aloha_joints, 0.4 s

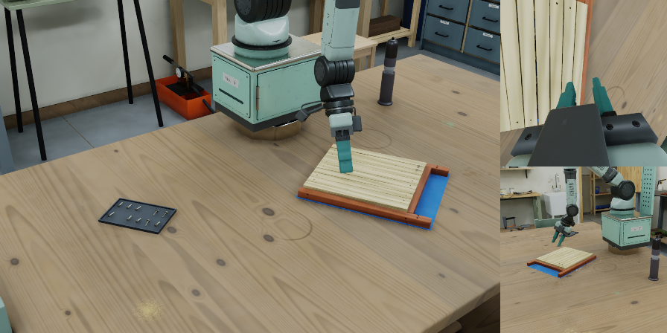R joints 2 45 -4 135 10 -28 -63, 417 -93 89, 44 -16 -88, 65 -62 44, 32. Camera 1258 -960 778, -71 50 -50, 58 82 0
[0.032, 0.792, -0.063, 2.362, 0.175, -0.492, -1.095, 0.34]

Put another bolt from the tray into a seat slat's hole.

[0.068, 0.843, -0.247, 2.408, -0.008, -0.656, -1.296, 0.34]
